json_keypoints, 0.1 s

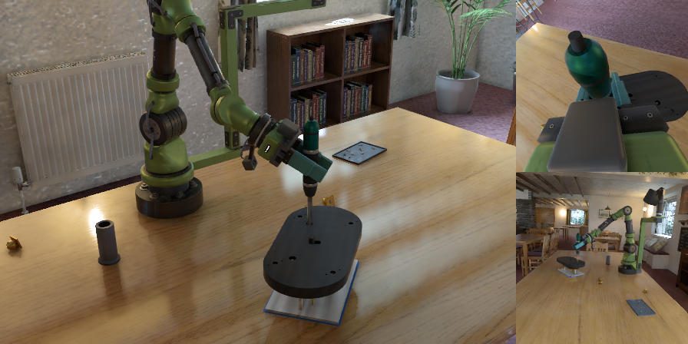R 453 111 226, 72 51 -47, 58 -82 0, 35. Camera 1268 -612 718, -74 52 -42, 58 81 -2
{"arm": {"points": [366.5, 50.3, 283.0, 437.1, 133.5, 226.3, 468.6, 88.9, 226.3]}}

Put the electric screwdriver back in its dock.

{"arm": {"points": [363.5, 47.7, 291.1, 444.2, 116.7, 234.3, 455.8, 100.2, 234.3]}}
